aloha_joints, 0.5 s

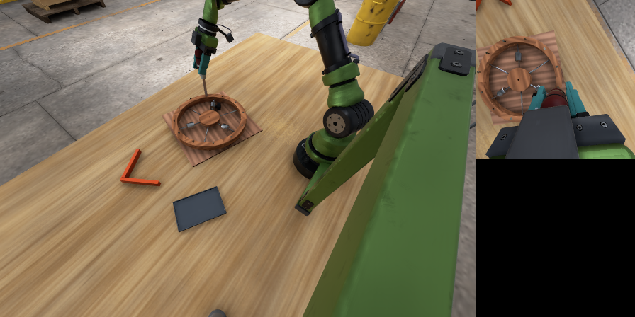R joints 23 42 26 68 -15 77 -98, 554 5 168, 16 38 -91, 94 -35 2, 39. Camera 23 444 534, 34 -44 -83, -79 -61 0
[0.410, 0.741, 0.460, 1.183, -0.268, 1.337, -1.718, 0.42]

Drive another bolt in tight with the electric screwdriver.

[0.402, 0.734, 0.457, 1.147, -0.288, 1.397, -1.725, 0.31]
